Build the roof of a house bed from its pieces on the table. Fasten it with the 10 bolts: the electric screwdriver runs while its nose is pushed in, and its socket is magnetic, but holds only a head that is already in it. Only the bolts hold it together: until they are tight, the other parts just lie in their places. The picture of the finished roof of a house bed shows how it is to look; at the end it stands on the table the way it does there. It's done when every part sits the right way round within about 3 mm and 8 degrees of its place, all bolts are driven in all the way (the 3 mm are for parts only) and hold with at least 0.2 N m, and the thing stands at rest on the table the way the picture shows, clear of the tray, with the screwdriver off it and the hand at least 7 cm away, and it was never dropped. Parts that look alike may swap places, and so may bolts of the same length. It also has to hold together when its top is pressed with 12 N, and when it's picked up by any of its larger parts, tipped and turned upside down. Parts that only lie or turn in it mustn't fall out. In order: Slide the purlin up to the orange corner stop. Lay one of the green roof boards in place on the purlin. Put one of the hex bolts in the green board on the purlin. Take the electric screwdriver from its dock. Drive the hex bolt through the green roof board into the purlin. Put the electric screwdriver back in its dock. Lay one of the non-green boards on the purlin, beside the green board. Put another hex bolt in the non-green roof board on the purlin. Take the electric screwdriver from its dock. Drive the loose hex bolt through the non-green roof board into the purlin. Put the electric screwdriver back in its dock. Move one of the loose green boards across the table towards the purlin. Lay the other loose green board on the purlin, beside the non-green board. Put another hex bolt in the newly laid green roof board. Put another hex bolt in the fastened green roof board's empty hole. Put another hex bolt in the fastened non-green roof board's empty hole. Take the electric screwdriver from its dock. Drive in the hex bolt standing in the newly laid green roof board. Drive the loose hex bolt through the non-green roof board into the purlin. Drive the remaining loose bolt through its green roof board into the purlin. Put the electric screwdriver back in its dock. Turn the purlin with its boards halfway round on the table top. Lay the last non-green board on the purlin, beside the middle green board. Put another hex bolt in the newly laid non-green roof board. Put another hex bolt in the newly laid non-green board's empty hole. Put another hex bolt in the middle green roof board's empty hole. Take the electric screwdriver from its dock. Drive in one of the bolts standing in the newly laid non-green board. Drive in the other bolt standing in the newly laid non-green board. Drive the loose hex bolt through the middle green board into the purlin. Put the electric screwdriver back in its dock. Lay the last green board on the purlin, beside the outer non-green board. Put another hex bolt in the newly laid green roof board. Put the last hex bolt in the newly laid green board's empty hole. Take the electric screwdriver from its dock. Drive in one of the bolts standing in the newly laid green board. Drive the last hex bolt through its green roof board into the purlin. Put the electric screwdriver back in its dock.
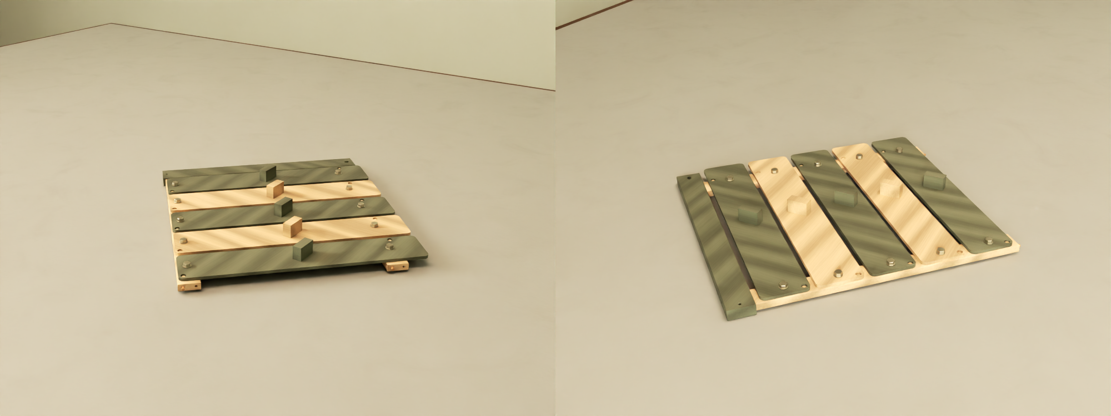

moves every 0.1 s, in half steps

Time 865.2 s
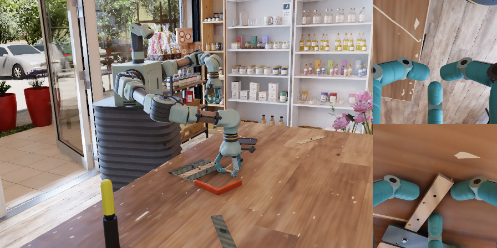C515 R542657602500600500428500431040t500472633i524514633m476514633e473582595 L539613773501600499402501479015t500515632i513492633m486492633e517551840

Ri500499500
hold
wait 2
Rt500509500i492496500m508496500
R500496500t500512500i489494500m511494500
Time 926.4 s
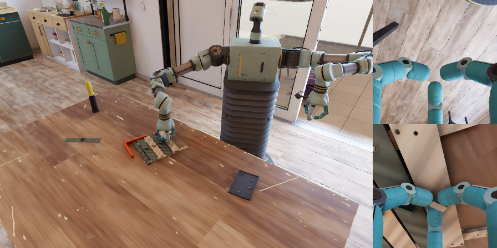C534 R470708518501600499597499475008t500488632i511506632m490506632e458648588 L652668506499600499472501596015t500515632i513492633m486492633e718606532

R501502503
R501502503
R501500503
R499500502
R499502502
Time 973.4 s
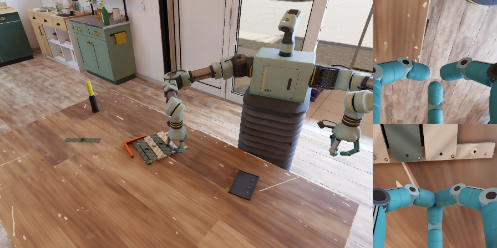C534 R485701489501600498600499499001t500492632i508504632m493504633e481637561 L650668440499600499497501600015t500515632i513492633m486492633e720607449

R412500581502496501500
R414502581504496501500
R418500578504496501500
R418500576501496503500
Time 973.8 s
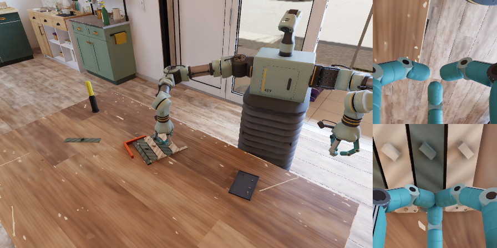C534 R468701504501600499600499501001t500492632i508504632m493504633e480634573 L650668440499600499497501600015t500515632i513492633m486492633e720607449

R419502574501496503500
R427506569
R443516557502498501500
R462522540502498501500
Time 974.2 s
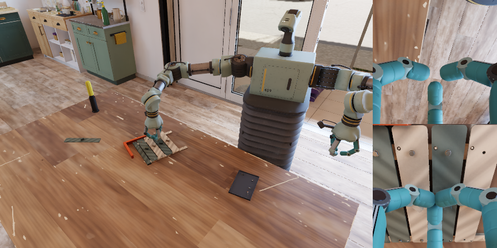C534 R454703517501600500600499503001t500492632i508504632m493504633e480633581 L650668440499600499497501600015t500515632i513492633m486492633e720607449

R480526523
R492520510
R501512503
hold
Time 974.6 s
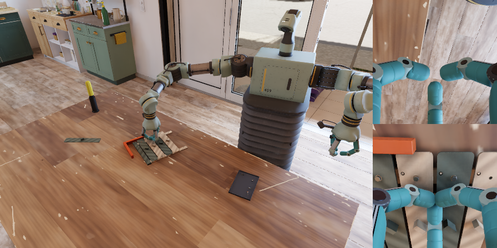C534 R451708520500600501600500504001t500492632i508504632m493504633e480634581 L650668440499600499497501600015t500515632i513492633m486492633e720607449

hold
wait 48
R502498501
R503502499
R503504497497500501500
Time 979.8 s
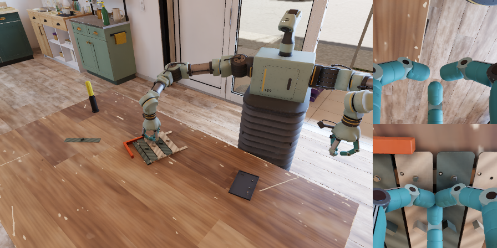C534 R451708520500600501600500504001t500492632i508504632m493504633e480634581 L650668440499600499497501600015t500515632i513492633m486492633e720607449

hold
R503500499
R503502499i498499499
Ri499500500
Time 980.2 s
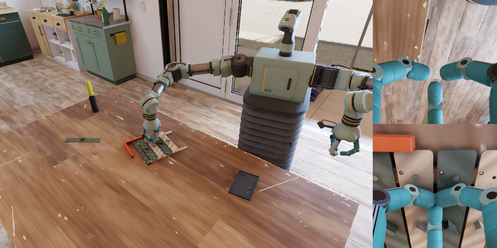C534 R451709519500600500600500504001t500492632i508504632m493504632e480634581 L650668440499600499497501600015t500515632i513492633m486492633e720607449

R500502500t500499500i501500500m499500500
Rt500498500i502501500m498501500
Rt500497500i502501500m497502500
Ri502501500
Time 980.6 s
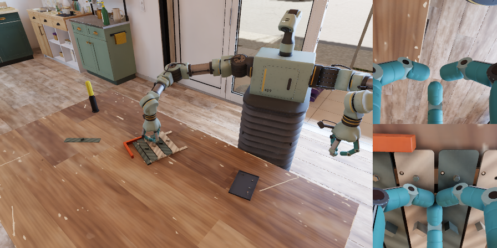C534 R451709519500600500600500504004t500490632i510505632m491505632e480634581 L650668440499600499497501600015t500515632i513492633m486492633e720607449

Rt500498500
hold
hold
R500498500
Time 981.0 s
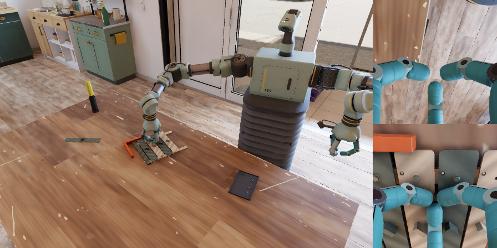C534 R451709519500600500600500504007t500488632i510506632m490505632e480634581 L650668440499600499497501600015t500515632i513492633m486492633e720607449

R498498499m499501501
hold
R498498499m499500501
hold
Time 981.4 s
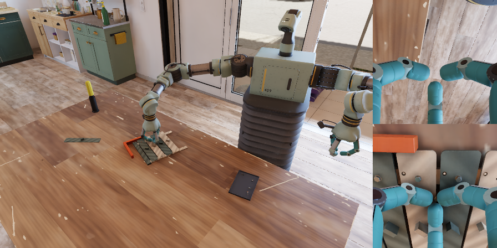C534 R451709519500600500600500504008t500488632i511506632m490506632e480635581 L650668440499600499497501600015t500515632i513492633m486492633e720607449

Rt500499500i501501500m497500501
Ri502501500
R502496501t500497500i503502500m495502501
R504494501m495502501
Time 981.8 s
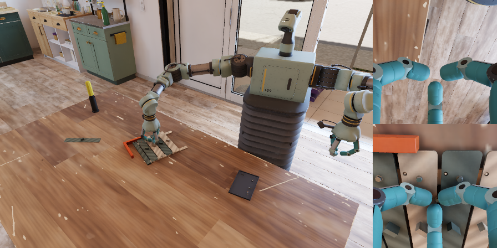C534 R450709519500600500600500504011t500487632i512507632m488506632e480635581 L650668440499600499497501600015t500515632i513492633m486492633e720607449

R504492501m495503501
R503486503m498502501
R505478504m501500500
R505472504
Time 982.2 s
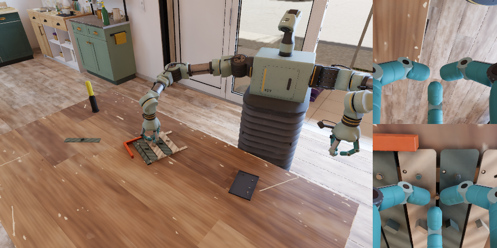C534 R451707519500600500600500504016t500485632i514508632m485509633e480634581 L650668440499600499497501600015t500515632i513492633m486492633e720607449

R505472504m502499499
R504480501
R504488501
hold
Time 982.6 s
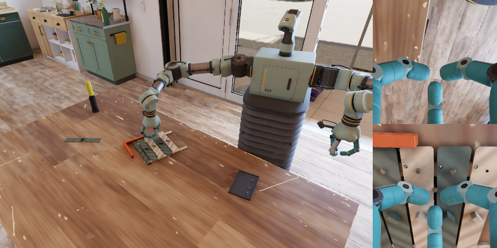C534 R451704519500600500600500504015t500485632i514508632m486508633e480633582 L650668440499600499497501600015t500515632i513492633m486492633e720607449

hold
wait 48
R502496501
R504490499500498500500
R508482494500494500500
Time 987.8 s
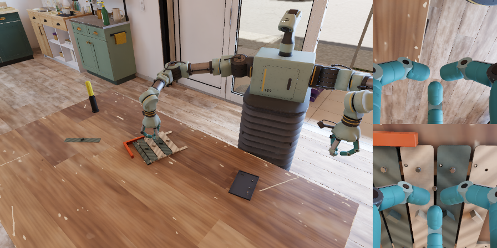C534 R451703519500600500600500505015t500485632i514508632m486508633e480632582 L650668440499600499497501600015t500515632i513492633m486492633e720607449

R522476484500482500500
R538476473500466500500
R558480458500446500500
R572486446499432497500
